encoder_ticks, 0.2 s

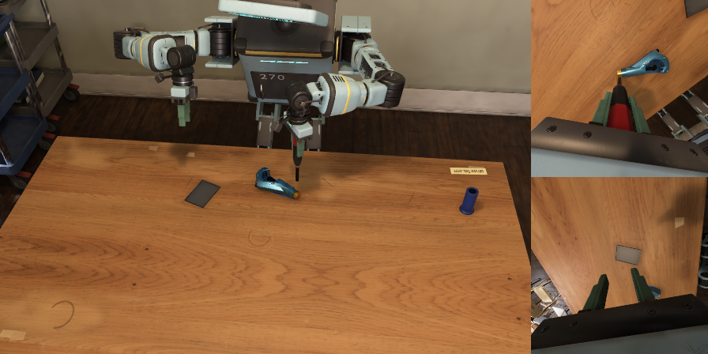R joints 144 66 -92 124 -88 90 -31, 466 -301 1033, 34 0 -94, -94 2 -34, 40. L joints 127 22 -82 89 96 -100 9, 530 79 989, 1 0 -100, -86 -51 -1, 28. Torso joints 366. Base. Camera 1875 181 2157, -72 -11 -69, -12 99 -3
3681,2803,1004,3462,1046,3077,1695,40,3492,2296,1112,3060,3144,908,2149,28,366,0,0,2048

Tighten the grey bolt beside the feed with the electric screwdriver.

3681,2804,1004,3463,1045,3076,1696,40,3478,2229,1111,3053,3139,916,2206,0,366,0,0,2048
